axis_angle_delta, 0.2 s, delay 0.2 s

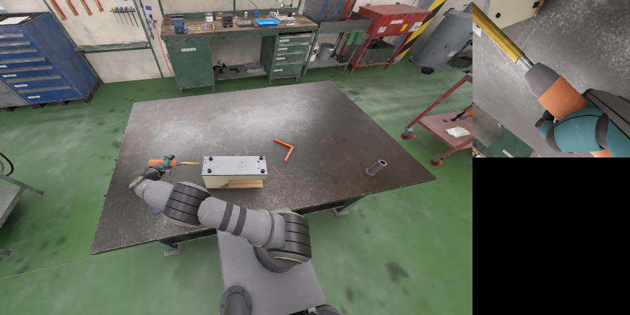R 523 363 960, 93 -28 24, 24 -3 -97, 0, tips 30 55 85, 16 30 59, 5 29 59. Base. Camera 12 146 1543, 58 -12 -80, -20 -98 0

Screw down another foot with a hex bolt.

position: -0.5 -0.6 0.8; rotation: 0.80 0.02 -0.60 3.8; thumb: -0.1 0.0 0.0; index: 0.2 0.8 -1.4; middle: 0.0 1.0 -1.1
base: 0.0 0.0 0.0
